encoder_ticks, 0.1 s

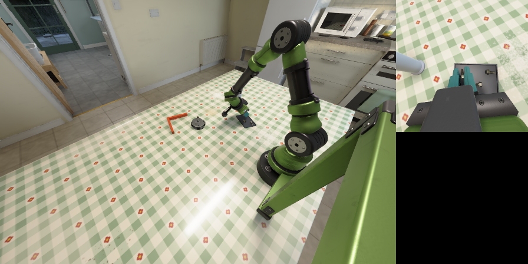R joints 14 33 4 121 -79 60 130, 305 -208 34, -18 -65 -74, -96 27 0, 14. Camera 38 445 547, 50 -47 -73, -69 -73 0
2212,2420,2092,3429,1151,2736,3529,14

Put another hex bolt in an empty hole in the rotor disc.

2214,2378,2100,3427,1180,2760,3458,0
